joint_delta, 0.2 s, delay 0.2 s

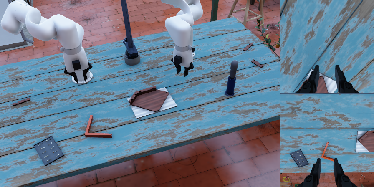R joints 73 -56 -52 135 -40 88 -141, 391 -330 260, 0 0 -100, 0 100 0, 31. L joints 153 33 -126 157 34 50 -55, 337 204 110, -1 2 -100, 81 59 0, 38. Camera 1536 -289 1113, -73 15 -67, 27 96 -7

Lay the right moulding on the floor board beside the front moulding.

L408524425547474504485500
